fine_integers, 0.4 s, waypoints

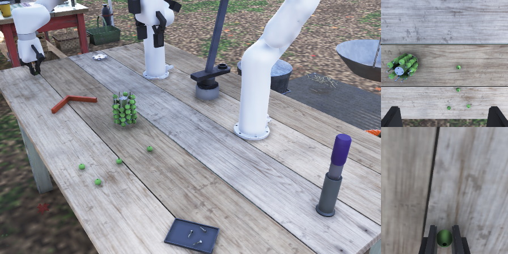R 541 -644 43, 0 0 -100, 98 18 0, 16. L 355 164 346, 0 0 -100, 0 100 0, 89. Camera 860 1068 644, -50 -70 -51, -81 59 0
54116,-64375,4336,20117,24114,4,1635,35533,16443,34611,-8,-31407,-4,8899

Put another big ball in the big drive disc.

52635,-57772,7973,17933,25780,6,852,35533,16432,34616,-7,-31409,-4,8899
